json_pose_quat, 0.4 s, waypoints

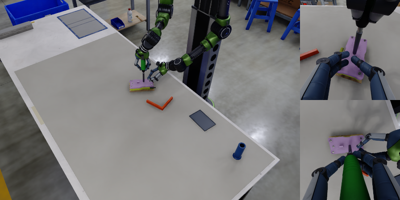R 491 13 936, -2 1 -100, -86 52 3, 16, tips 0 -17 145, 12 15 146, -12 17 146. L 455 43 845, 78 -28 -56, -34 -94 0, 4, tips 0 11 145, 12 -10 146, -12 -10 146. Base. Camera 1246 1074 1995, -42 -55 -73, -79 61 0
{"right": {"position": [0.491, 0.013, 0.936], "rotation": [0.006, 0.492, -0.871, -0.011], "gripper": 0.016, "thumb": [0.000, -0.017, 0.145], "index": [0.012, 0.015, 0.146], "middle": [-0.012, 0.017, 0.146]}, "left": {"position": [0.455, 0.043, 0.845], "rotation": [0.081, 0.869, -0.150, 0.464], "gripper": 0.004, "thumb": [0.000, 0.011, 0.145], "index": [0.012, -0.010, 0.146], "middle": [-0.012, -0.010, 0.146]}, "base": [0.000, 0.000, 0.000]}

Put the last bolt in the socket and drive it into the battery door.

{"right": {"position": [0.490, 0.013, 0.935], "rotation": [0.004, 0.492, -0.871, -0.011], "gripper": 0.001, "thumb": [0.000, 0.004, 0.136], "index": [0.012, 0.002, 0.141], "middle": [-0.012, -0.005, 0.136]}}
